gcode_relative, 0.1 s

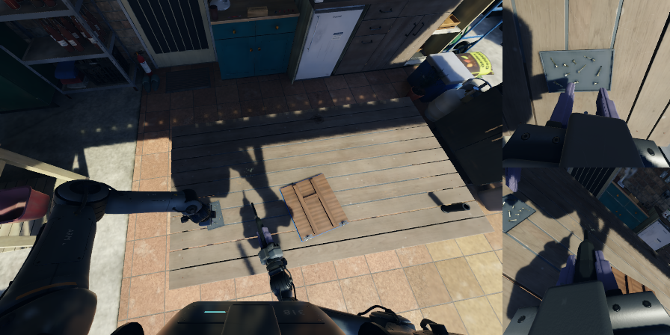R 218 -52 173, 89 30 -35, 46 -59 67, 29. L 292 214 91, 0 0 -100, -100 -7 0, 36. Base. Head 0 69. Camera 216 0 1000, 36 0 -93, 0 -100 0

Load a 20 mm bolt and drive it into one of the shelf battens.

T1 G91 G1 X0.0 Y0.0 Z0.0 A0.0 B0.0 C0.0 S0.0
T2 G91 G1 X-6.3 Y-5.8 Z-11.0 A0.0 B0.0 C-1.8 S10.5
